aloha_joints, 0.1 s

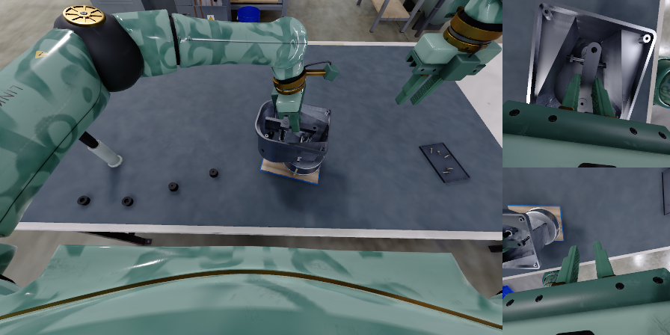R joints 86 61 -67 103 135 -130 88, 470 -342 1051, 0 0 -100, 0 -100 0, 23. L joints 95 -2 -103 67 127 -75 162, 482 -115 945, -9 -30 -95, -97 26 1, 19. Torso joints 338. Base. Head 1 62. Camera 130 1 1354, 46 1 -89, 2 -100 0
[1.665, -0.043, -1.791, 1.172, 2.209, -1.308, 2.824, 0.17, 1.494, 1.063, -1.176, 1.793, 2.351, -2.271, 1.531, 0.21, 0.338, 0.000, 0.000, 0.000, 0.020, 1.087]

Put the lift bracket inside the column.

[1.659, -0.054, -1.795, 1.150, 2.218, -1.318, 2.827, 0.00, 1.494, 1.064, -1.176, 1.794, 2.351, -2.271, 1.531, 0.21, 0.338, 0.000, 0.000, 0.000, 0.020, 1.087]
